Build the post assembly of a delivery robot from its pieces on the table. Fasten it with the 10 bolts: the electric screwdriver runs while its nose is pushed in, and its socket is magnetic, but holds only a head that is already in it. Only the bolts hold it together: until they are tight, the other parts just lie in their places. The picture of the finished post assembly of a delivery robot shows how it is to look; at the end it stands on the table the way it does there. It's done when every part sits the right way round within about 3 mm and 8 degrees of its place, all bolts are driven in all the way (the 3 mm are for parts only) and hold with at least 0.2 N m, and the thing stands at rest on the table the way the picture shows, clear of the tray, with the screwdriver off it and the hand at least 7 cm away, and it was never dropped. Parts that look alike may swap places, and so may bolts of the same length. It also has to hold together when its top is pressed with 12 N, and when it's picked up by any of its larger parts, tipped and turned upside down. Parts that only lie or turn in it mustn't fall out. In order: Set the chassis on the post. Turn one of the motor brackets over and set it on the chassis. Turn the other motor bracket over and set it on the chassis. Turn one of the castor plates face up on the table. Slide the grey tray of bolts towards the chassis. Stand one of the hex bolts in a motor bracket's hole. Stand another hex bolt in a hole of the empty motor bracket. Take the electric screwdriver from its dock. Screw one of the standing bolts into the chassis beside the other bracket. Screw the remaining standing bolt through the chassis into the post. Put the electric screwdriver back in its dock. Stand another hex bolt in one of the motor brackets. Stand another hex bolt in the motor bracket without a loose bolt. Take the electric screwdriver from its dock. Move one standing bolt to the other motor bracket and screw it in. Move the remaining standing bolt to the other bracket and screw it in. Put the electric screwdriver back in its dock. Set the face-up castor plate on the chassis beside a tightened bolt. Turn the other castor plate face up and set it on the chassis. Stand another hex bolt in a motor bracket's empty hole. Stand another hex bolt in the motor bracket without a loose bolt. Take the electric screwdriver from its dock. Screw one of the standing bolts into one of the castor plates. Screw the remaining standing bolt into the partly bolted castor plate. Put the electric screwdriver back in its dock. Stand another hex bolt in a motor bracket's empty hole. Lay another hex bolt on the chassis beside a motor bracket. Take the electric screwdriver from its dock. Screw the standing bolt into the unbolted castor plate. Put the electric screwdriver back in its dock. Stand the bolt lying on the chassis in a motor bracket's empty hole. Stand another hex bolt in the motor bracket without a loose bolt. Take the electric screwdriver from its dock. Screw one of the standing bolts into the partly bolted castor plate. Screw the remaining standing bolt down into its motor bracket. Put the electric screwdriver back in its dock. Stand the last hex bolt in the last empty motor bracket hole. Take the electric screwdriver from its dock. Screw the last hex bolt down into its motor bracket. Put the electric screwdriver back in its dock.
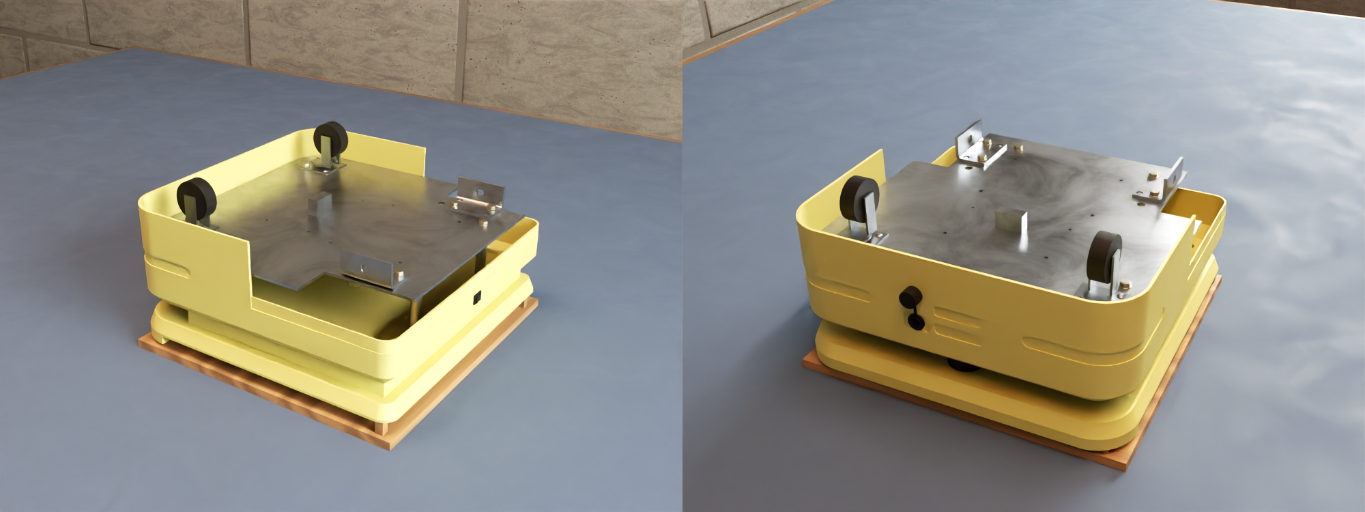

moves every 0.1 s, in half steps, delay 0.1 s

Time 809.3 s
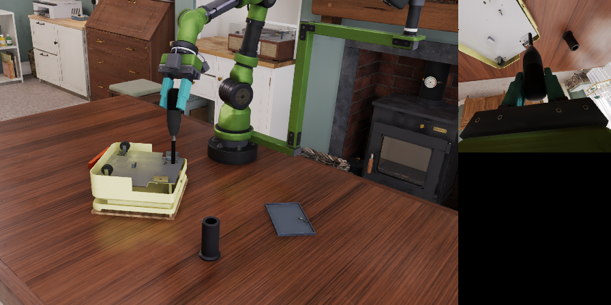C524 R470587507485584448590490458037e527523598

R533492397508500501500
R535492398509500499500
R537492399509500499500
R542492398508500501500
R545494400508500501500
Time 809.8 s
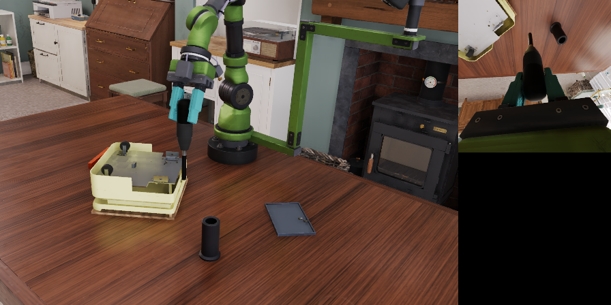C524 R479585480485589456590494457037e505522583

R546496402509500499500
R548500405509500499500
R551504408508500501500
R550512416508500501500
R534542445
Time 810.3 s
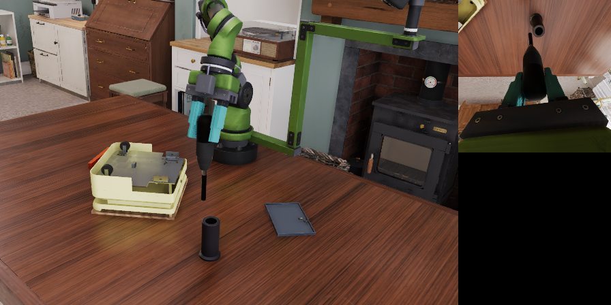C524 R492586455485593465590499457037e492533555

R514574475502500501500
R502586494
R500582500
R499562502
R499542502
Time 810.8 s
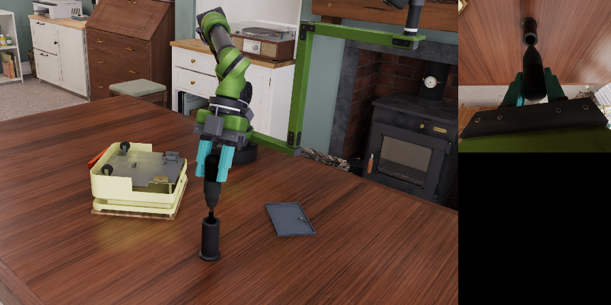C524 R495606450484593467590500457037e492540545

R500520500
hold
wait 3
R499500502
R499502502
R500506500
